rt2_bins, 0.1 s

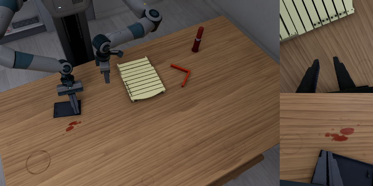R 641 -197 19, 49 -9 -87, -18 -98 0, 2. L 577 21 116, 0 0 -100, 94 -33 0, 36. Base. Camera 1363 -197 1133, -50 27 -82, 46 89 2

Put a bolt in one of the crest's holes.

0 128 128 130 128 128 128 255 128 128 128 128 128 128 183 128 128 128
